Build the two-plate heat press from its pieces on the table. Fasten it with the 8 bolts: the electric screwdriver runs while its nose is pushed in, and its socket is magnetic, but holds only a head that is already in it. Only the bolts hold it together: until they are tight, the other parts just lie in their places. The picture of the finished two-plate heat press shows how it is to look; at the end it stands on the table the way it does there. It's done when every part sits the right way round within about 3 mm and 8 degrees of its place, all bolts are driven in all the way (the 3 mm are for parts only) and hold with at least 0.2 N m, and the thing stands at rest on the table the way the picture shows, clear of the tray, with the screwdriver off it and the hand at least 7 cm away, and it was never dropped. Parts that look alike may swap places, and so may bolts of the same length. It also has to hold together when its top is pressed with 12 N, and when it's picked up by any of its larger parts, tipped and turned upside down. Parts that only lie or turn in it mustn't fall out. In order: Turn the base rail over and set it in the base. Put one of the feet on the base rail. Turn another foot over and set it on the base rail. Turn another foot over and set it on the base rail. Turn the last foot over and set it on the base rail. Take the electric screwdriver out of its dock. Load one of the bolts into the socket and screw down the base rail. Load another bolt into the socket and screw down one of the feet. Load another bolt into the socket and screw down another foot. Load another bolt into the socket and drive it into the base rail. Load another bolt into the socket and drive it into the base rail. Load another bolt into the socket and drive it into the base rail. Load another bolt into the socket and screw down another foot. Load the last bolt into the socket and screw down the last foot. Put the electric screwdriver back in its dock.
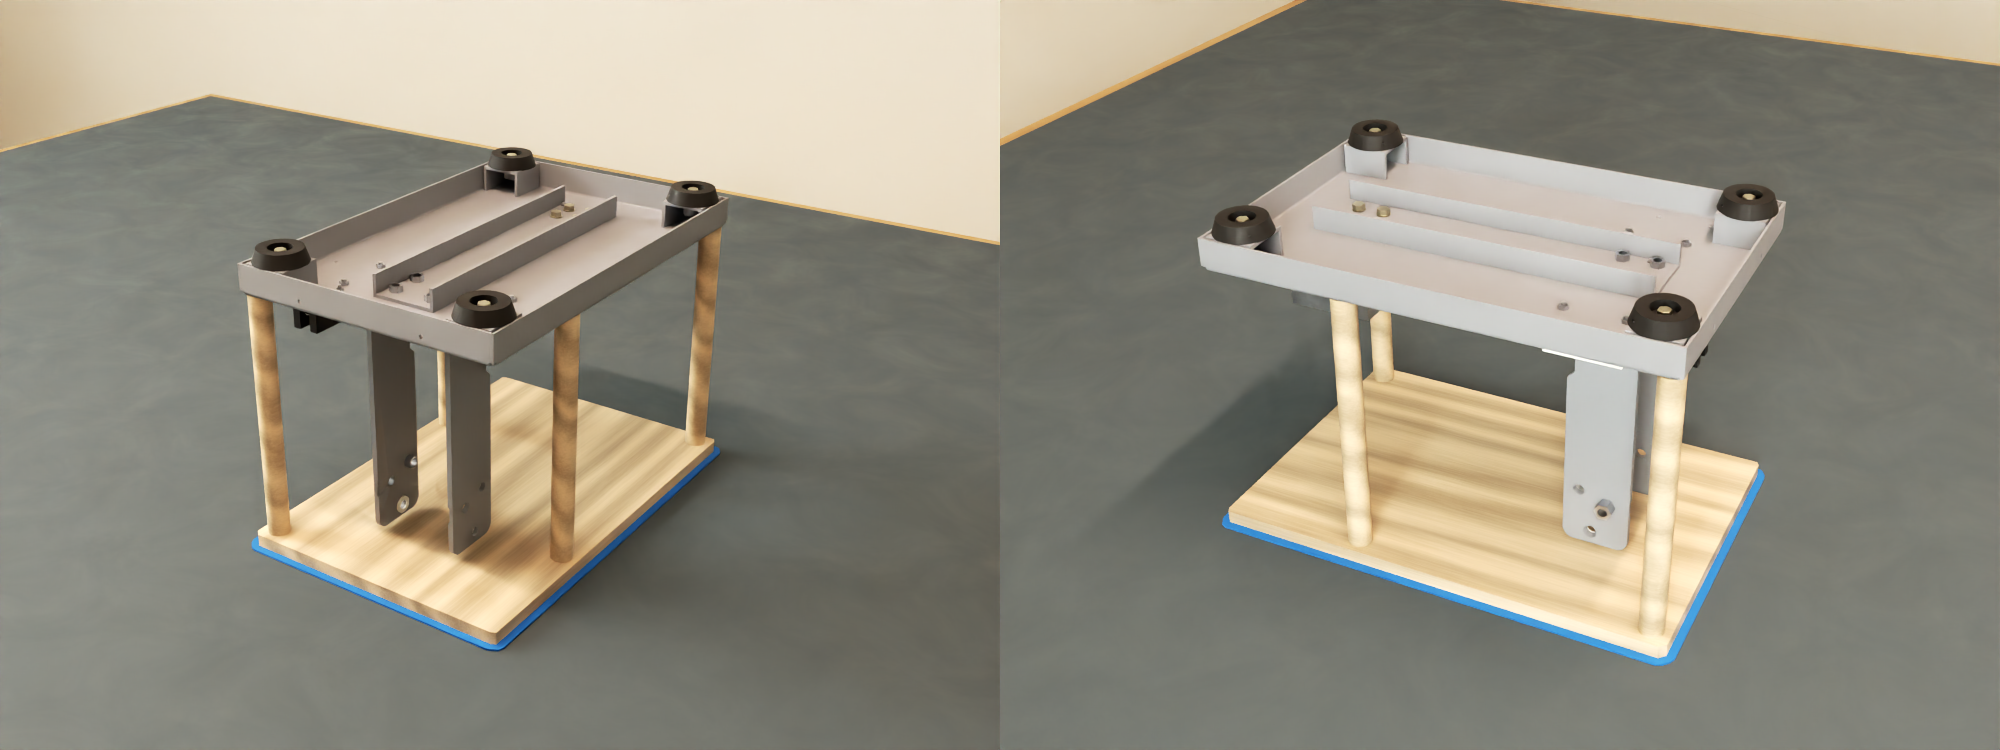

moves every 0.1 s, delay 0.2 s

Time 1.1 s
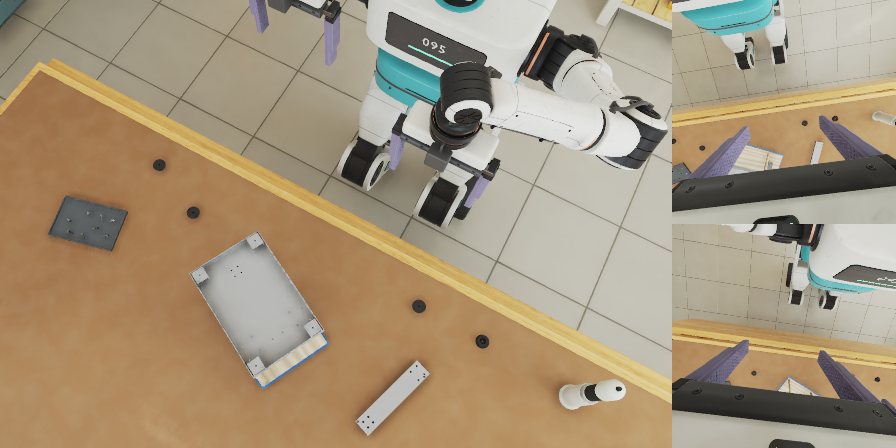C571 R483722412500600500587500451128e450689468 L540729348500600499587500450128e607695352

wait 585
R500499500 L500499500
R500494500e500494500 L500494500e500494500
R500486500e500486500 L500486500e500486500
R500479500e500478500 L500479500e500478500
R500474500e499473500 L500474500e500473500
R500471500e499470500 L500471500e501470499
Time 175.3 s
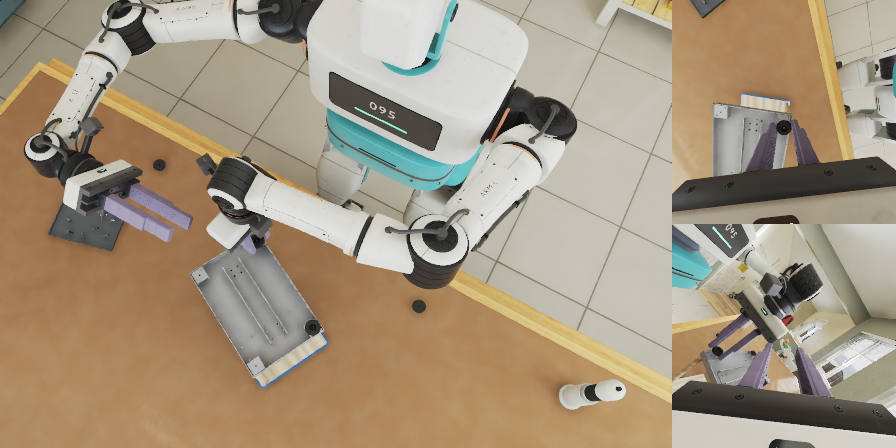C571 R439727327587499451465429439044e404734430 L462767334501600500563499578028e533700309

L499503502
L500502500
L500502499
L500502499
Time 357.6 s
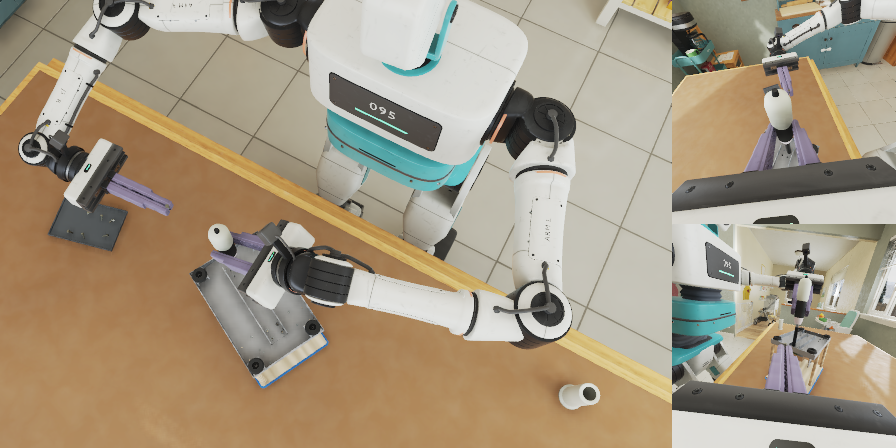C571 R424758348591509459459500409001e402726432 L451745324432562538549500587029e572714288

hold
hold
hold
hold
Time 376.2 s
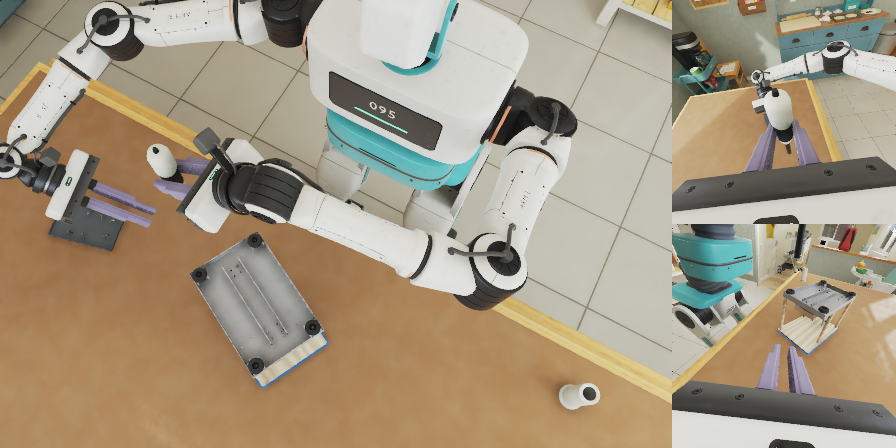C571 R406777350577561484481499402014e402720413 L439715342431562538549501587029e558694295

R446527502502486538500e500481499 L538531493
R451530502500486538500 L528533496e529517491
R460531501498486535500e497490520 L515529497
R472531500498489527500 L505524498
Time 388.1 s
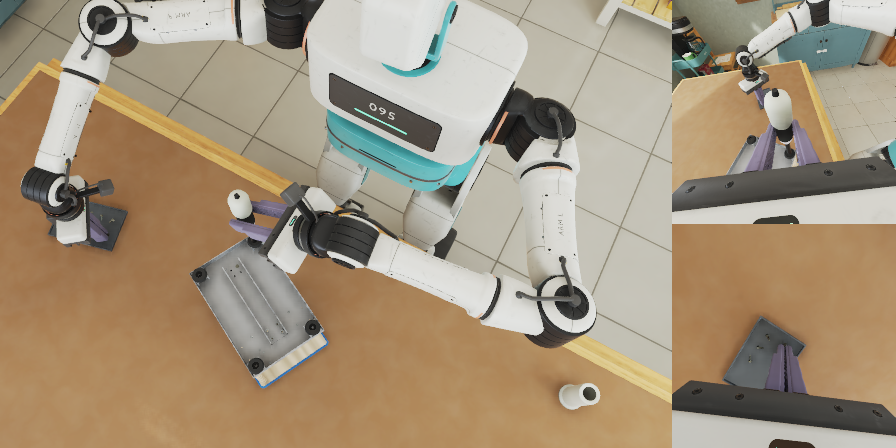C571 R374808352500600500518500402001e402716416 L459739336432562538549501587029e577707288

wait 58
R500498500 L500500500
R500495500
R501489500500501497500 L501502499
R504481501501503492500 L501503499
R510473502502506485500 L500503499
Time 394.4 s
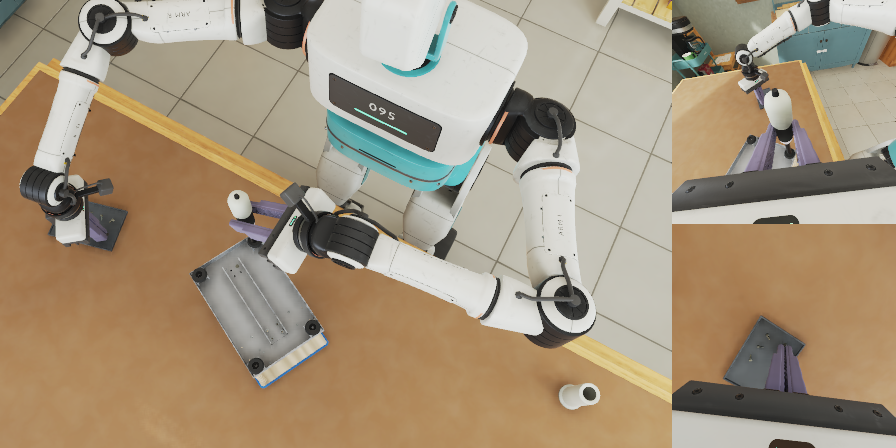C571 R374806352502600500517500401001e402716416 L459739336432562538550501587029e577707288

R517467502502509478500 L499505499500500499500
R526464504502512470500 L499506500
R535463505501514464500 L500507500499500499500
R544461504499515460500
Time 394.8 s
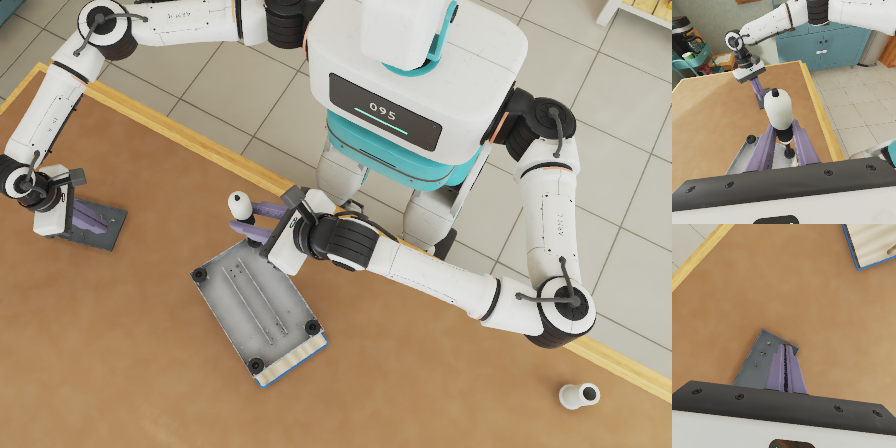C571 R381792353533594500504499400002e403715412 L459740336432562539549500587029e577708288

R551459503496516457500 L500506500
R553460501493516458500e497514527
R549462498492515460500 L501506500
R543467493491514464500 L501506500
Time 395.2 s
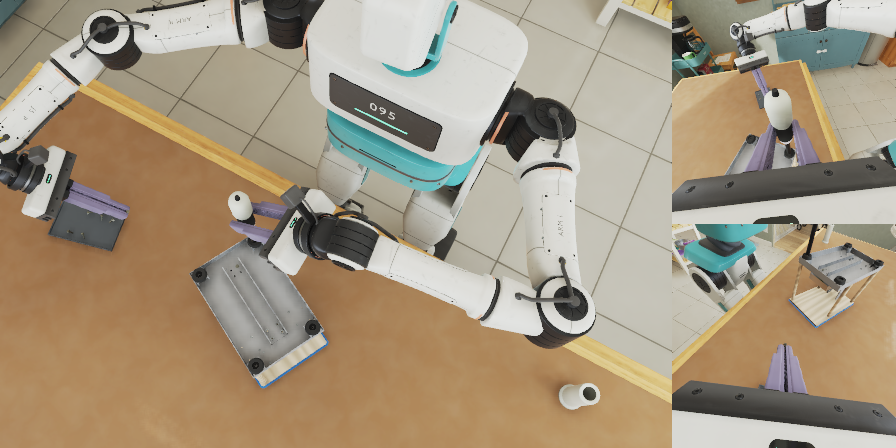C571 R402774354579559482479498402001e402721416 L459740336432562539549500587029e577707288

R538475490491512469500
R532479489493510477500
R525484490495507485500
R517489493498504492500
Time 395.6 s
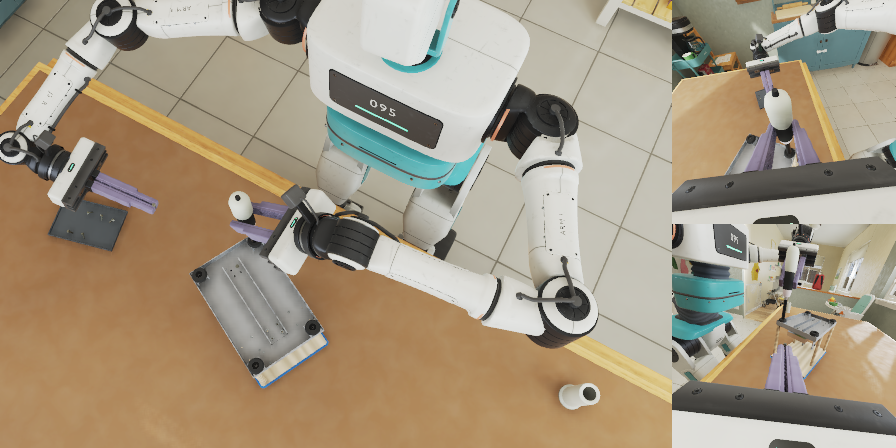C571 R419762350591516462462499408001e402726429 L459740336432562538550501587029e577706288

R510495496
R505499498500500499500 L500506499
L500506500
L500507500
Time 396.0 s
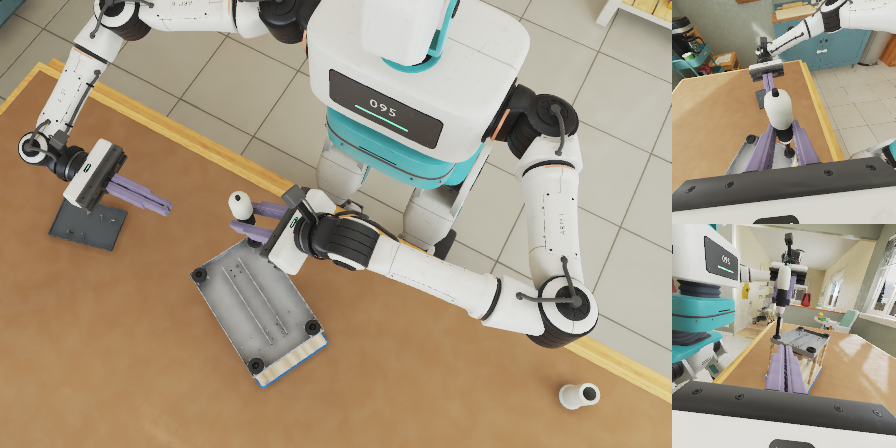C571 R424759348591509459458500409001e403726432 L459740336432562538549501587029e577706288

hold
hold
hold
hold
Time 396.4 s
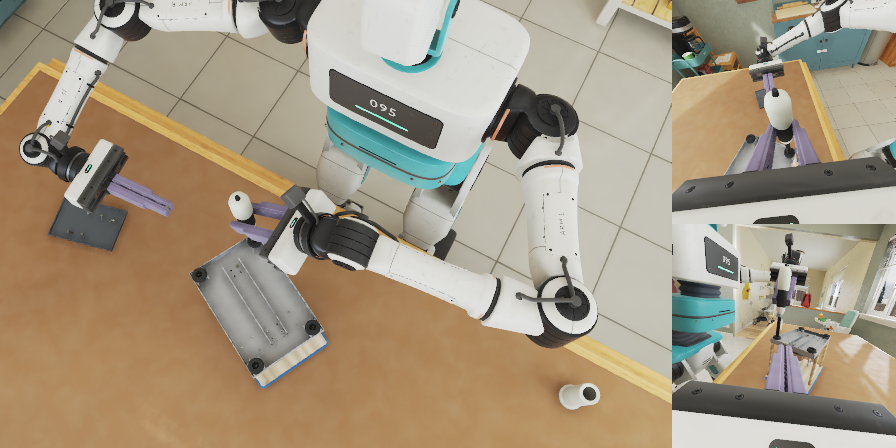C571 R424759348591509459459500409001e403727432 L459740336432562538549501587029e577706288

hold
hold
L501506500
L501507500
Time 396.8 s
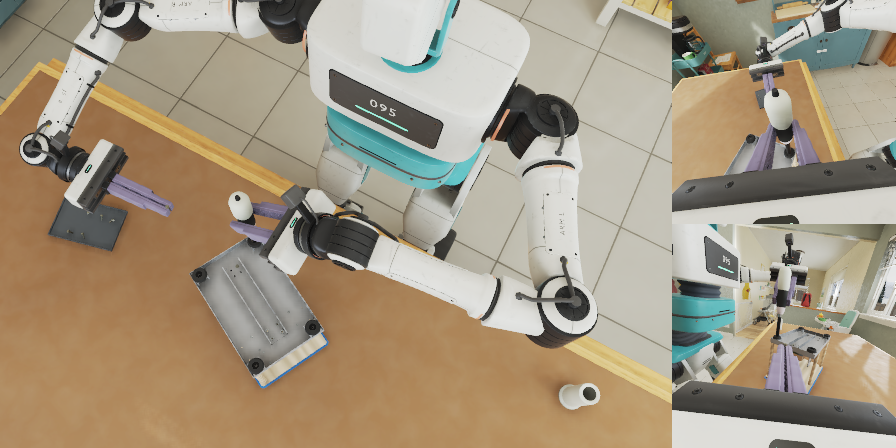C571 R424759348591509459459500409001e403727432 L459740336432562538549501587029e577706288

L500507500
hold
hold
hold
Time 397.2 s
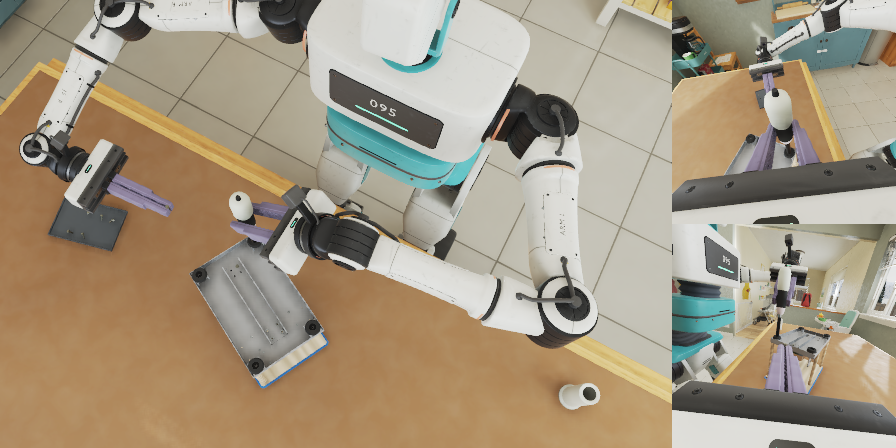C571 R424759348591509459459500409001e403727432 L459741336432562538549501587029e577707288

hold
hold
hold
hold
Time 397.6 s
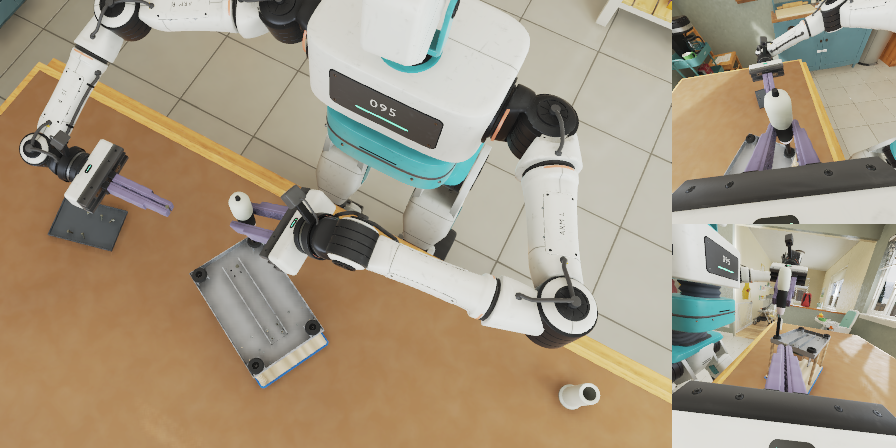C571 R424759348591509459459500409001e403727432 L459741336432562538549501587029e577707288

hold
hold
hold
hold
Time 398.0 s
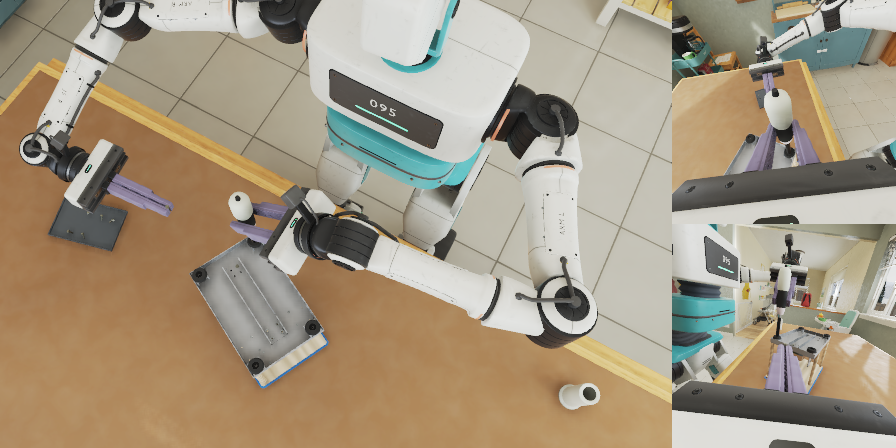C571 R424759348591509459459500409001e403727432 L459741336432562538549501587029e577707288

L501506500
hold
hold
hold
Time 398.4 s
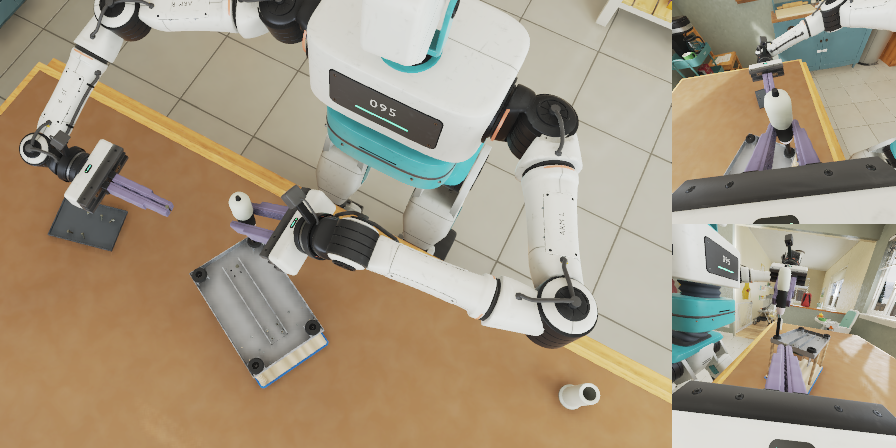C571 R424759348591509459459500409001e403727432 L459741336432562538549501587029e577707288

hold
hold
hold
hold
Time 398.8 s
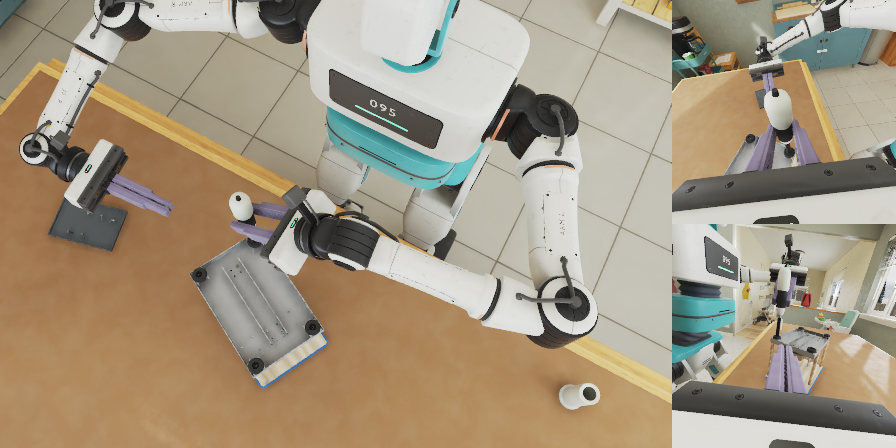C571 R424759348591509459459500409001e403727432 L459741336432562538549501587029e577707288

hold
hold
hold
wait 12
L501503500
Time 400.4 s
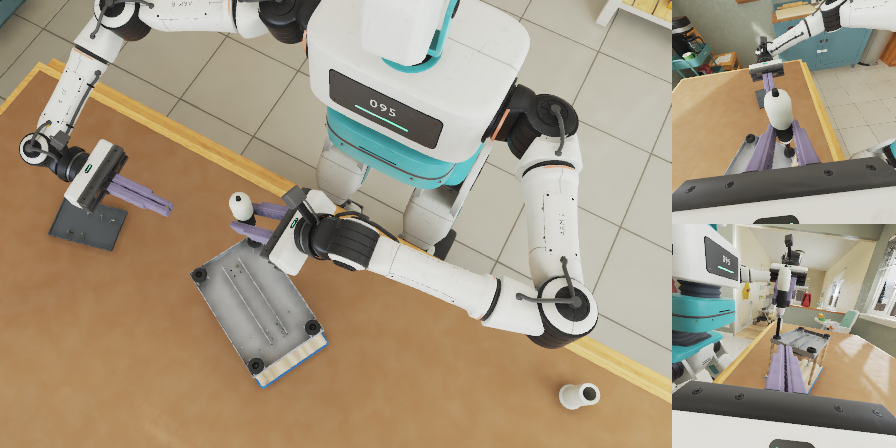C571 R424759348591509459459500409001e403727432 L459741336432562538549501587029e577707288

L501500500
L500493500
L498484500
R500499500 L492471501500499499500
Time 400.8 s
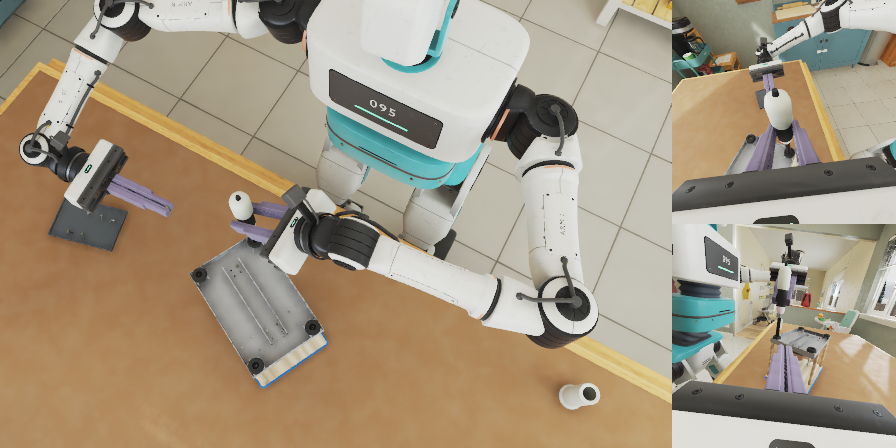C571 R424759348591509459459500409001e403727432 L459739336432563538550500587029e577706288

L487467505500498500500
L480468507500496501500
L474469508500496501500
L467472510500496501500
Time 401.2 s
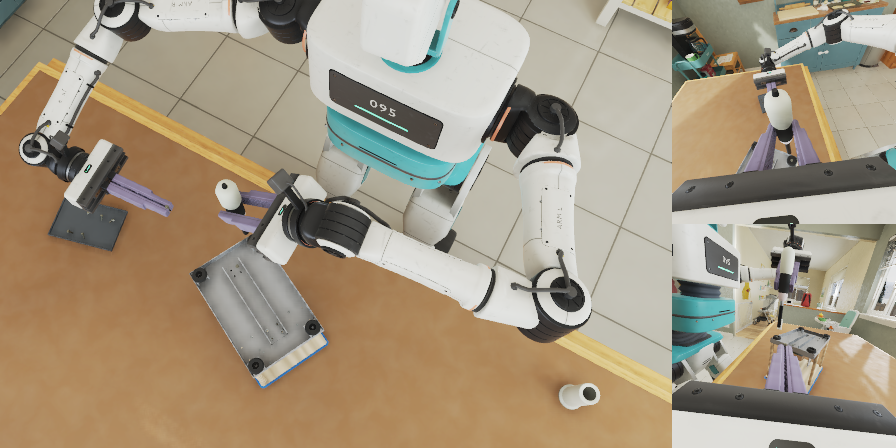C571 R424759348591509459459500409001e403727432 L452726338431563536546500589029e571698290

L461477512500496501500
L458483514500495501500
L457490514500495501500
L460498511500495502500
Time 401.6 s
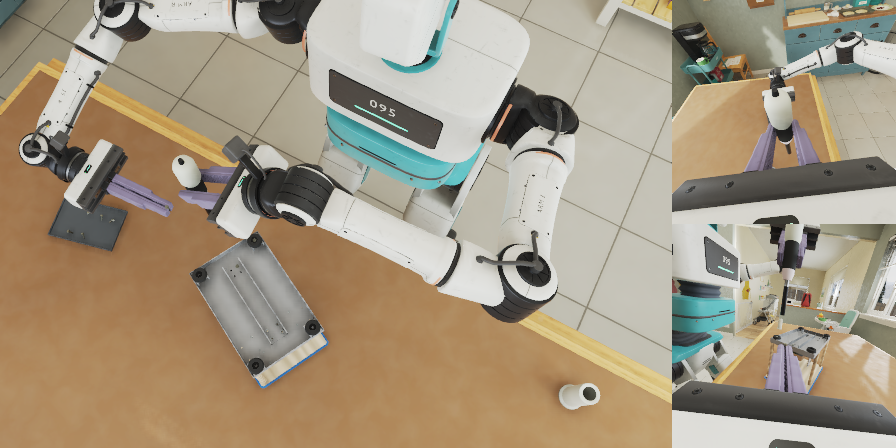C571 R424759348591509459459500409001e403727432 L435717344429563532541500591029e555691297

L465506509500495502500
L473512506500496502500
L481516504500497501500
L489514502e493501505
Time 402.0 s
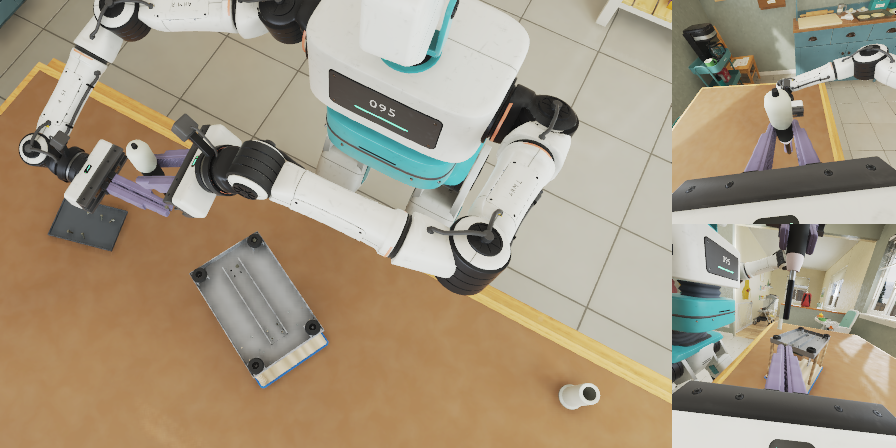C571 R424759348591509459459500409001e403727432 L422719348427562527536501593029e542689305

L496509501
L499503500
hold
hold
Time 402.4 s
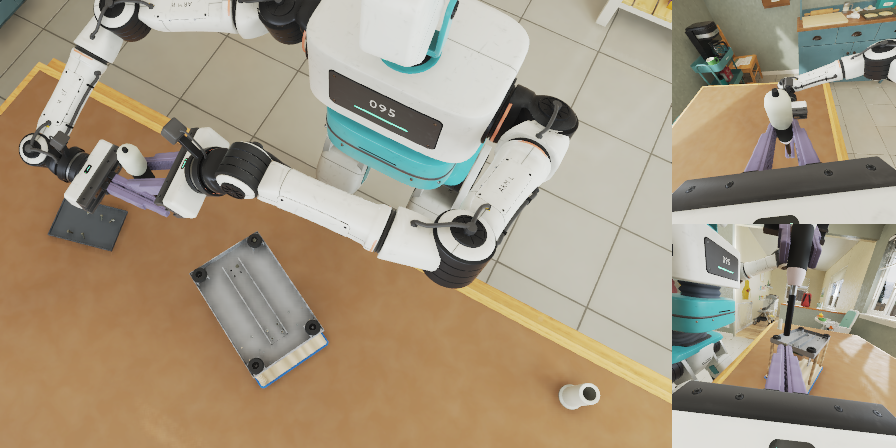C571 R424759348591509459459500409001e403727432 L419724348426562526534501594029e540690306

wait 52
R499498500
R499496501
R499495501
R499494500
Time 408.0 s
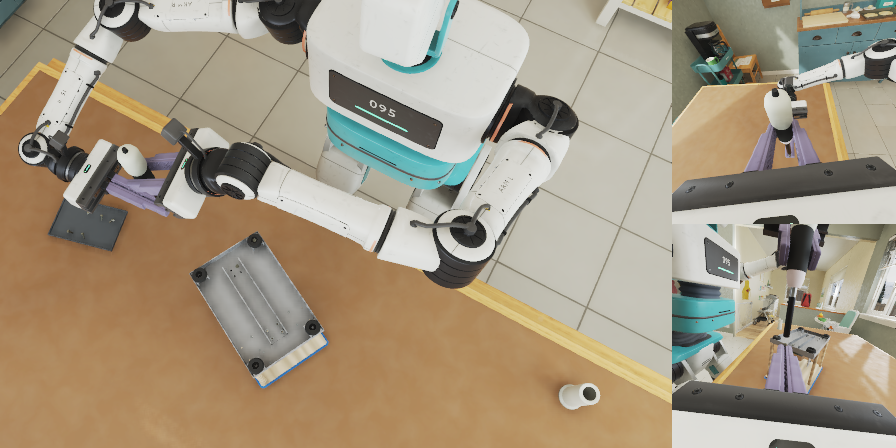C571 R424758348591509459459500409001e403726433 L419724348426562527534501594029e540690306

R499492500
R500492501
R500493501
R499494500
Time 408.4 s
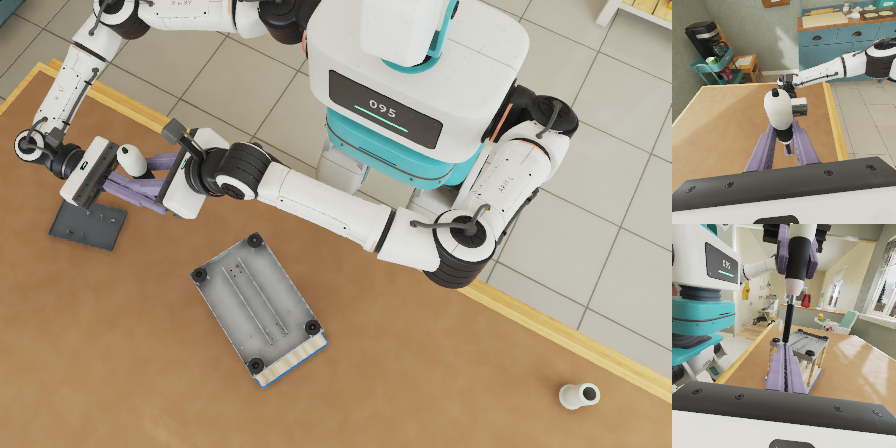C571 R424755348591509459458500409001e403726433 L419724348426562527534501594029e540690306

R499493500
R500493500
R500494499
R500495499
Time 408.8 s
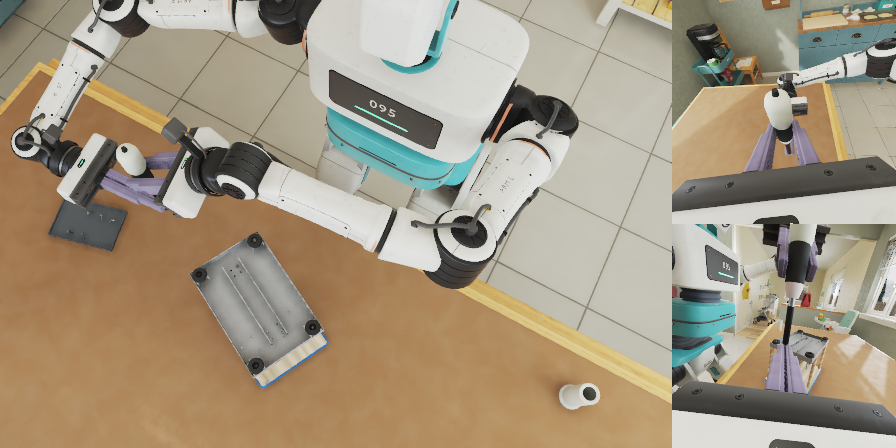C571 R423753348591510459458500409001e403725434 L419723348426561527534501594029e541690306

R501496499 L501505500
R502496500
hold
R501498502
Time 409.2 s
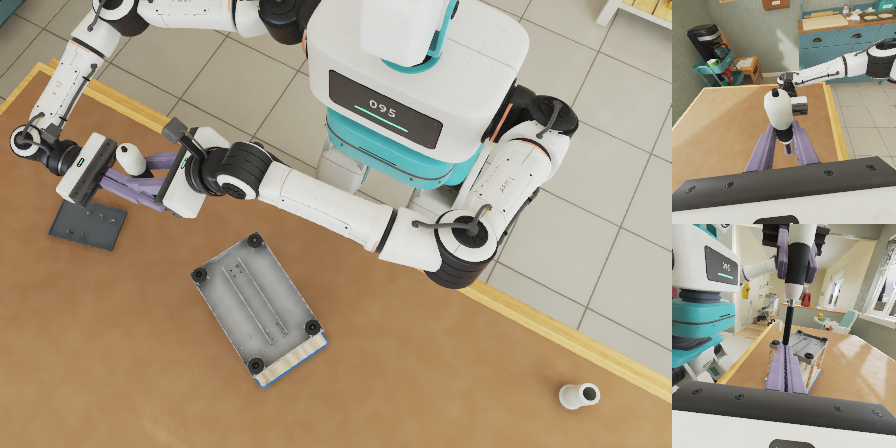C571 R423753348591510459459500409001e403725434 L419723348426561527534501594029e541690306

R500498502
R499499501
R500500500
R501502500
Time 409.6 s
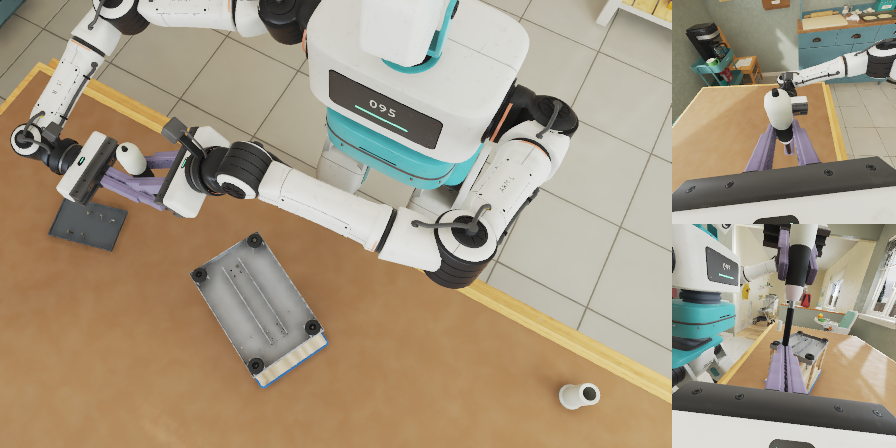C571 R423753348590510458458500409001e403725435 L419723348426561527534500594029e541690306

R501503500
R501503499
hold
hold
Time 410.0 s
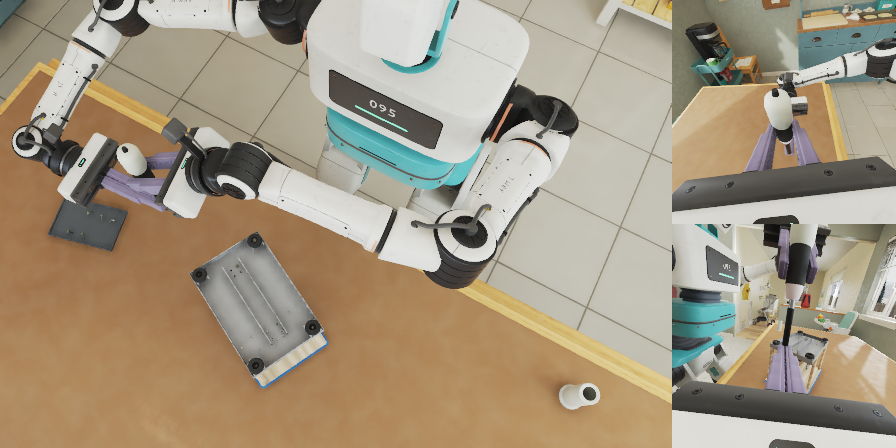C571 R424754348591509459458500409001e403725434 L419724348426562527534500594029e540690306

hold
hold
R500500500
hold
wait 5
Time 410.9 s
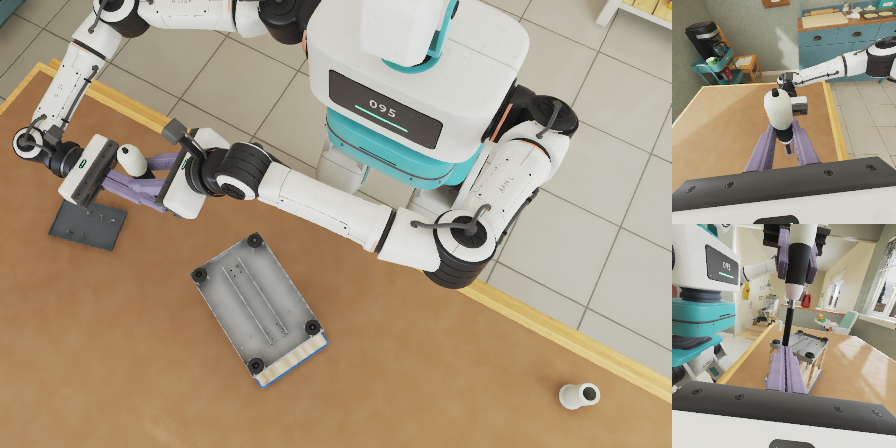C571 R424754348591509459459500409001e403725434 L419724348426562527534501594029e540690306

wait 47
R500500500500500500514
R500500500500500500511
hold
hold
hold
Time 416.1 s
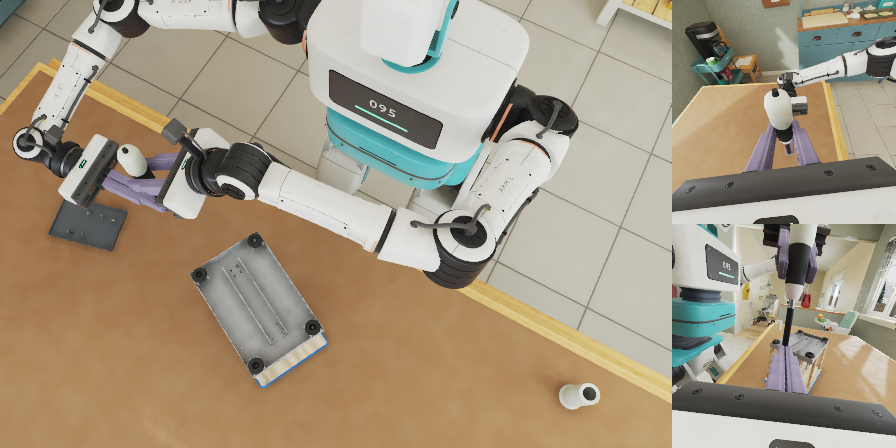C571 R424754348591509459459500409015e403725434 L419724348426562527534500594029e540690306

hold
hold
hold
hold
R501503500 L500497500
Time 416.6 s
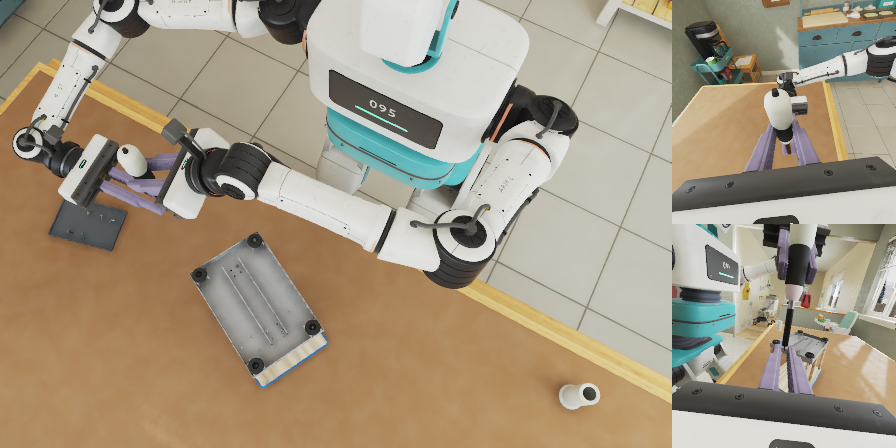C571 R424754348591509459459500409012e403725434 L419724348426562527534501594029e540690306

R501506500 L500494500500499500500
R499514501501497504500 L501490495500494500500
R496522502503493509503 L504485488500488500500
R489530505505487517500 L510486477500481500500
R480535509506481526500 L516491467500474500500
